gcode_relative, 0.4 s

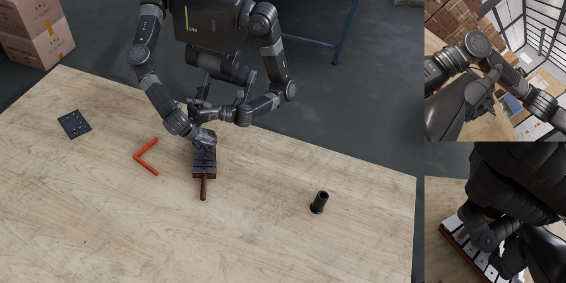R 432 175 53, 0 0 -100, -59 80 0, 0, tips 18 40 105, 20 51 108, 7 44 64, -10 42 57, -22 41 52. L 366 66 218, -25 -96 9, -96 24 -11, 0, tips 66 -95 79, 22 -36 69, 5 -32 64, -11 -31 63, -30 -50 75. Base. Camera 1167 517 1083, -58 -25 -77, -40 91 1

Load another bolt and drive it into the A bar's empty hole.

T1 G91 G1 X0.8 Y0.0 Z-1.0
T2 G91 G1 X-0.3 Y-0.8 Z-4.1
